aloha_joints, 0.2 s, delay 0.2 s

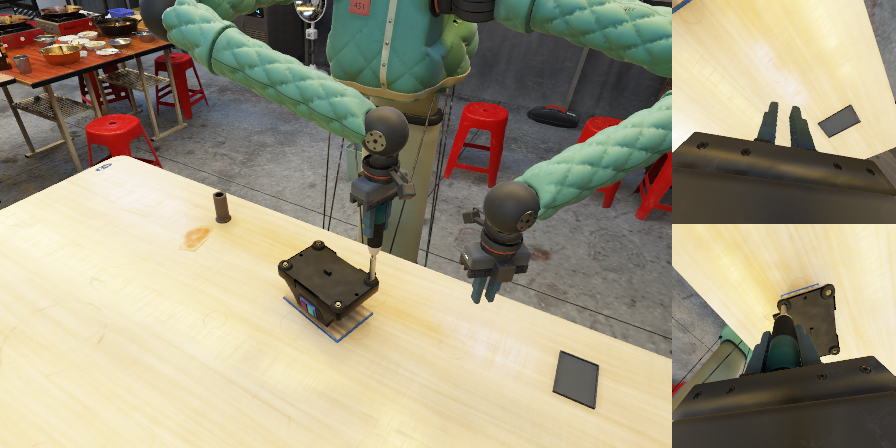R joints 89 2 -106 96 -94 73 24, 624 261 259, 1 1 -100, 95 -32 0, 32. L joints 70 76 -94 113 -105 70 -101, 617 496 181, 0 0 -100, -63 78 0, 18. Torso joints 841. Camera 1282 542 797, -70 -40 -60, -50 86 2
[1.216, 1.335, -1.636, 1.975, -1.825, 1.226, -1.770, 0.16, 1.556, 0.038, -1.852, 1.678, -1.634, 1.282, 0.413, 0.29, 0.841]

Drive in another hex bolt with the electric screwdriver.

[1.217, 1.335, -1.636, 1.975, -1.825, 1.226, -1.771, 0.16, 1.549, 0.032, -1.853, 1.660, -1.623, 1.287, 0.399, 0.00, 0.841]
